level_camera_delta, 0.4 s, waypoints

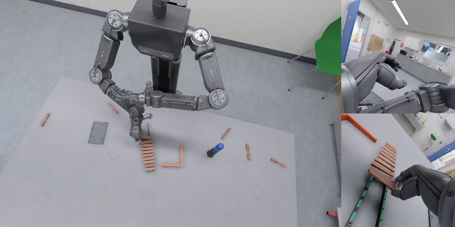R -142 1082 312, 0 100 0, -11 0 -99, 11, tips 13 27 105, 19 51 105, 5 51 105, -9 36 47, -18 35 43. L -226 791 455, -78 29 56, 63 35 69, 32, tips 12 -17 104, 20 -62 106, 6 -62 105, -8 -34 55, -18 -33 50. Base. Camera 1137, 5 92 40, 100 -5 0

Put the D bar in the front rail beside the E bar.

R500519500500502500489t501515495i499493497m499492496r500499501l500499500 L499500500500500500501t500500500i500500500r500500499l500500499 B500500500
